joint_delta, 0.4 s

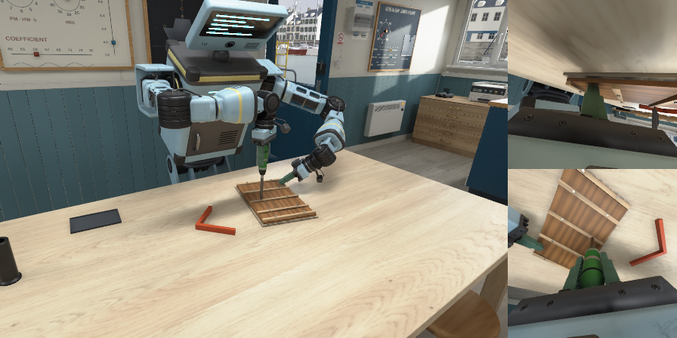R joints 114 14 -89 107 -91 91 62, 405 2 939, 0 0 -100, 50 -86 0, 30. L joints 91 53 -99 103 -57 67 78, 326 168 790, -55 -55 -63, 71 -70 0, 0. Torso joints 419. Base. Camera 1241 -632 1321, -76 54 -37, 57 82 3

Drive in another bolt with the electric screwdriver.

R500504502497503500493470 L498498496499492495501500
